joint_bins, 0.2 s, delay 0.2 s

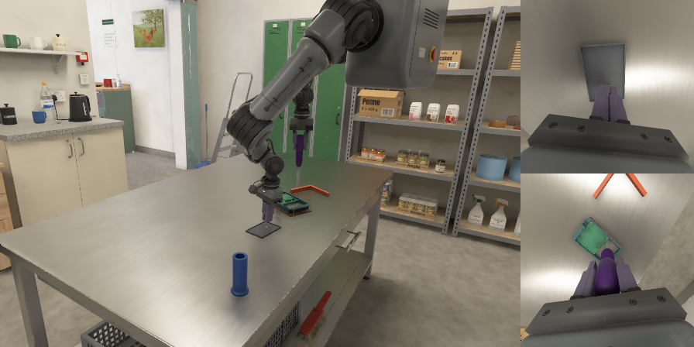R joints 87 26 -113 112 -69 -11 47, 379 -108 261, 0 -1 -100, -79 -61 1, 34. L joints 28 35 -73 91 -57 -49 19, 325 159 45, 6 1 -100, 97 -23 5, 6. Torso joints 598. Base. Camera -387 1042 561, 62 -73 -29, -76 -65 3

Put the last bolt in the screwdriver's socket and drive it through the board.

128 128 128 128 128 128 128 66 122 127 137 128 129 123 150 22 128 128 128 128
